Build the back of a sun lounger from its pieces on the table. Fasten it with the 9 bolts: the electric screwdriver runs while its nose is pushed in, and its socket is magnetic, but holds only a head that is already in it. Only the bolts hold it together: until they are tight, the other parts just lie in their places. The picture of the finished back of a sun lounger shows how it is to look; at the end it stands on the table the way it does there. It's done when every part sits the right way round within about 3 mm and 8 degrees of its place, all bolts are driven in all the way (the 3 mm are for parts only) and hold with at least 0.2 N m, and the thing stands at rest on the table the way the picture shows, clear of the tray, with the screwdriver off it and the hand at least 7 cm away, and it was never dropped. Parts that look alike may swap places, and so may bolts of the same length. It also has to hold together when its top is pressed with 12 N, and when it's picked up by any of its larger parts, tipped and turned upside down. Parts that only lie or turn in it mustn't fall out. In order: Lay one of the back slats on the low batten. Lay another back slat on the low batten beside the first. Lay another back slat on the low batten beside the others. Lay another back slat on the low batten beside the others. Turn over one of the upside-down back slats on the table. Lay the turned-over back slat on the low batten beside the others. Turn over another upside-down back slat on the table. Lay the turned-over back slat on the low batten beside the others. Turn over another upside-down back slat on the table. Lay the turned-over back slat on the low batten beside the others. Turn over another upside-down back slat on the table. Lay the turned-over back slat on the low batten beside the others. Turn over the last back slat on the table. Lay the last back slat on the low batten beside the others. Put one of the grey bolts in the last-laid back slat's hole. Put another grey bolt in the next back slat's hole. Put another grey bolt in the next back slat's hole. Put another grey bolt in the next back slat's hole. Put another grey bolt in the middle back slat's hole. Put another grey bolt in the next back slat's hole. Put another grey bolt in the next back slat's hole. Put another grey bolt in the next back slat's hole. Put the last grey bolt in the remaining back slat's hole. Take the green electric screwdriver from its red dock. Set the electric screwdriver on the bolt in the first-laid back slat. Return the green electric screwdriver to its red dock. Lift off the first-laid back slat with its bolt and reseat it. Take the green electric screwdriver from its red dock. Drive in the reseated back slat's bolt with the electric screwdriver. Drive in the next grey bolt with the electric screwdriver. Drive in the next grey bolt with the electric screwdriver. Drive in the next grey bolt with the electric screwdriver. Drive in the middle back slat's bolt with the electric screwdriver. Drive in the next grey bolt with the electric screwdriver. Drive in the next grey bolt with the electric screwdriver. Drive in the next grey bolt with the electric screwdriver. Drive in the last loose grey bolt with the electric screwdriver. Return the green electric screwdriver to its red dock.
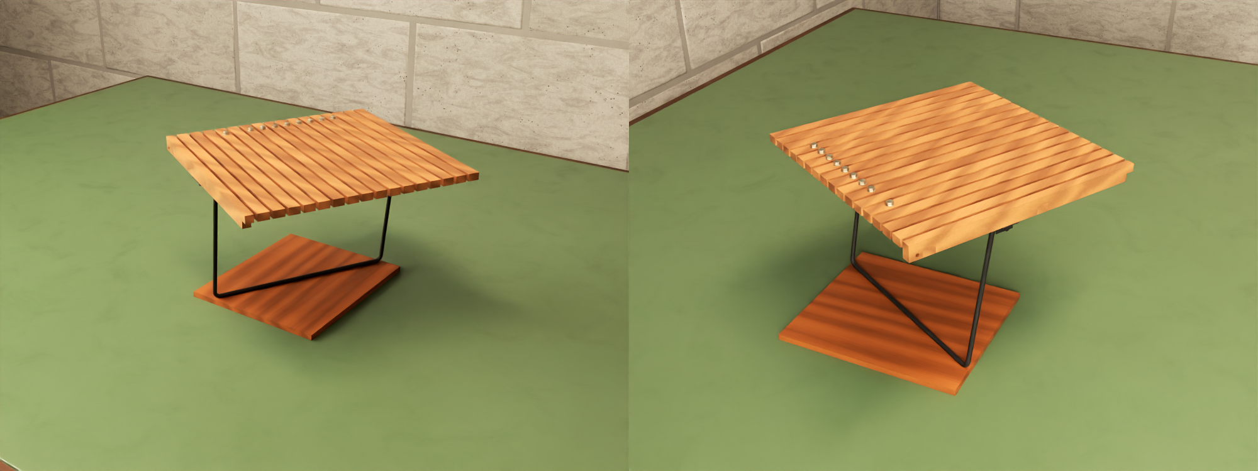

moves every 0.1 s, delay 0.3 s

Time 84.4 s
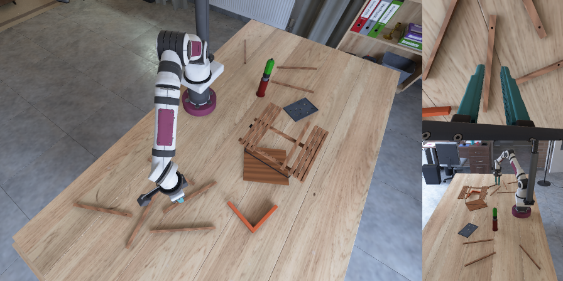C560 R472667289500600500451500587024

hold
hold
hold
hold
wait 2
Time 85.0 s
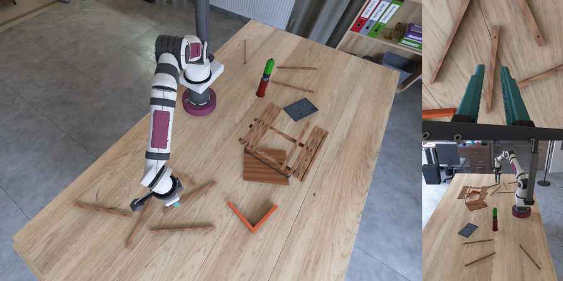C560 R470664286500600500451500587024

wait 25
R500506500
R499517501
R499527501
R499530501
R500527501
R501520500
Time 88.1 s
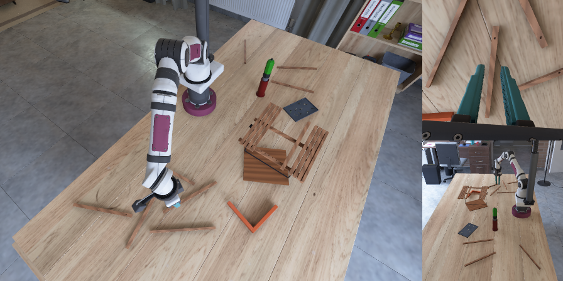C560 R469669286500600500451500587024

R501513500
R500507500
R500503500
R500502499
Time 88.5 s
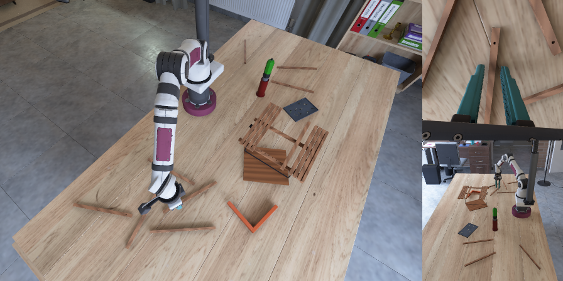C560 R470679286500600500451500587024

hold
R500501500
R500500501500500500483
R500500500
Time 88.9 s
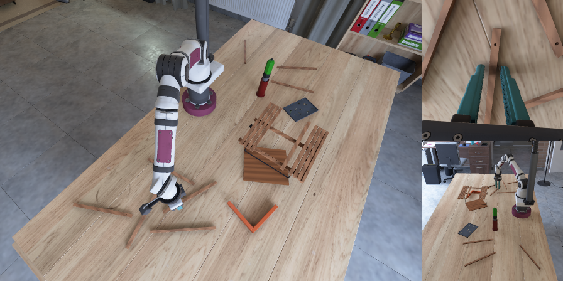C560 R470681286500600500451500587024

hold
hold
hold
R500500500500500500496
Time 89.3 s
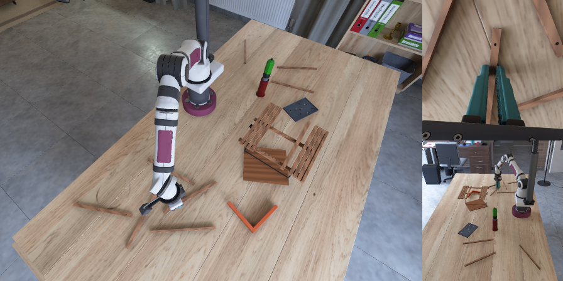C560 R470681286500600500451500587011

hold
R500500500500500500504
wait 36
R500495500
R501484499
R505471497498499500500
R511461493496498501500
R517456490494498501500
R521454489493498501500
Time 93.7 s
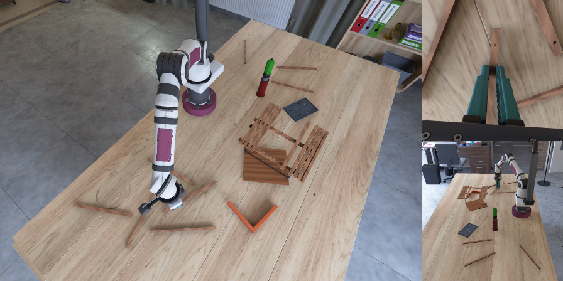C560 R470679286500600500451500587010

R522454491493497500500
R523455493493497500500
R525455496493497500500
R526456500493497500500
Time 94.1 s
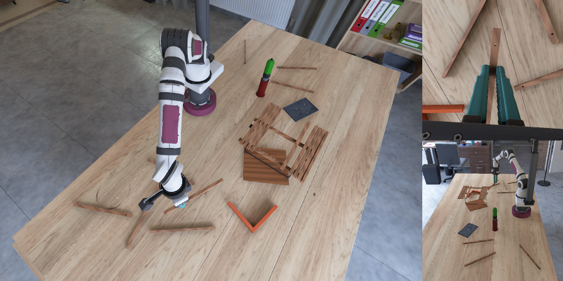C560 R476659282498600490448507585010

R529457503494497499500
R532462508495496499500
R536468513496495499500
R539474518498495498500
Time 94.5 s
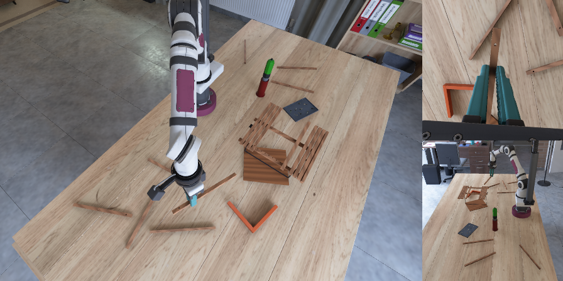C560 R487639280498598479444516581010

R541480522500495498500
R544488525502494499500
R544497528504494500500
R541504532505494500500
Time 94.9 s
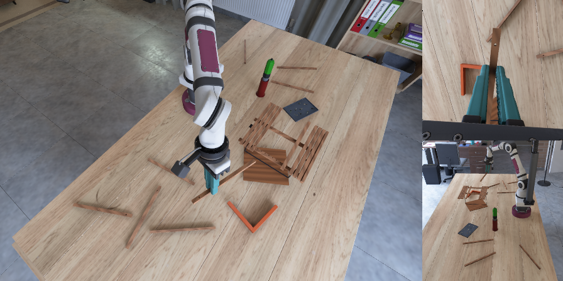C560 R503624286501596472439522576010

R538510534506494500500
R537513536507494501500
R535515537508494502500
R533516539508493503500
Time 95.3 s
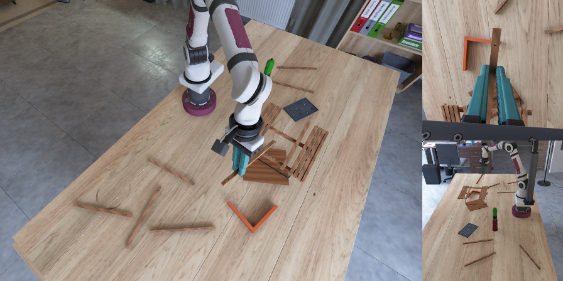C560 R521622298502597476433520571010

R530515541507493503500
R527514544507494504500
R522514541507495504500
R514516529505496502500
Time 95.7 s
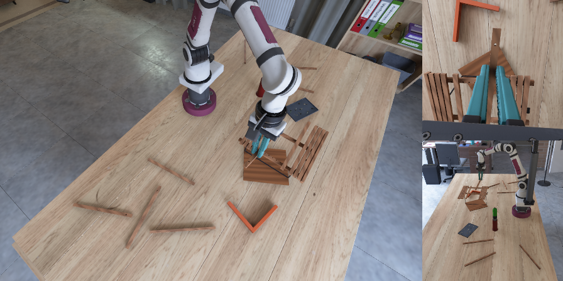C560 R536627314500599485426510566010

R507515516503497501500
R503509506
R501503502
hold
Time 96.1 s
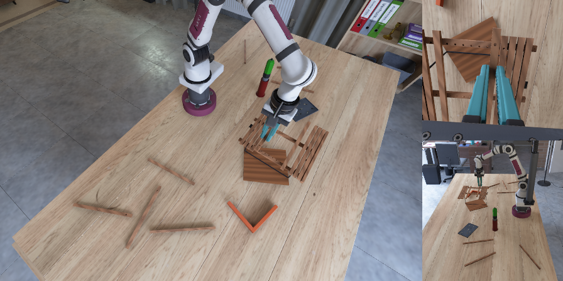C560 R546633330496600492420501561010

hold
hold
hold
hold
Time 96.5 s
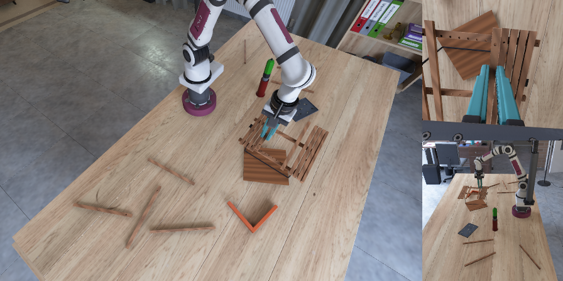C560 R546636332496600494420500560010

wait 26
R500502500
R500504499
R500505499
R500504500
R500503501
R500503500
R500502500
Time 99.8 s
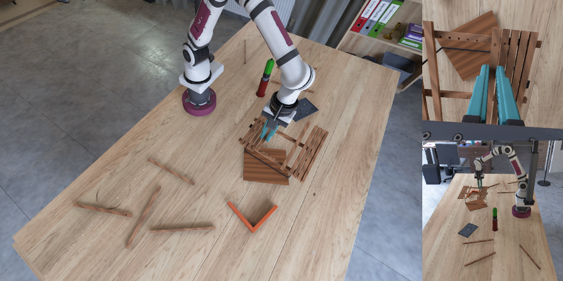C560 R546637332496600494420500560010

R500502500
hold
R500501500
hold
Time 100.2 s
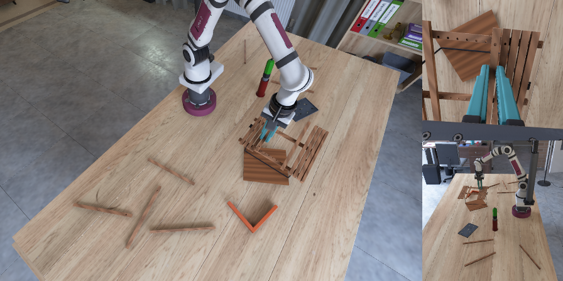C560 R546638332496600494420500560010

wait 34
R500500500500500500514
R500500500500500500507
hold
hold
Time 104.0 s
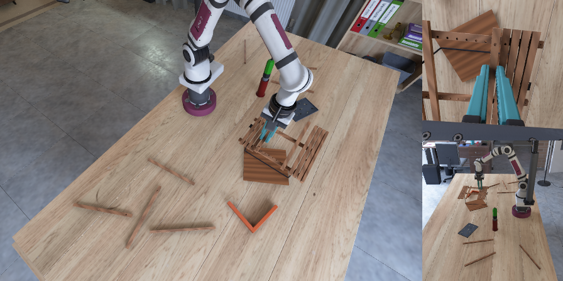C560 R546639332496600494420500560010

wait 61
R501499500
R504490501499498500500
R509480503499496500507
R524479508497489499500
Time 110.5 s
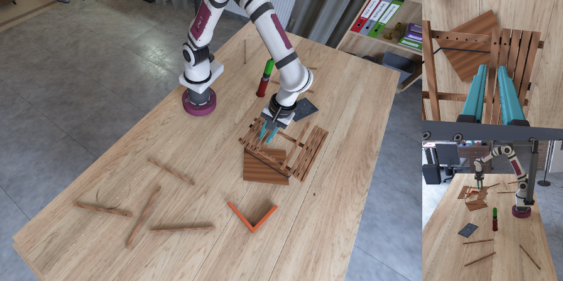C560 R546639332496600494420500560017

R539483514495482497500
R545485519495479497500
R546486522495478497500
R547488525495478496500
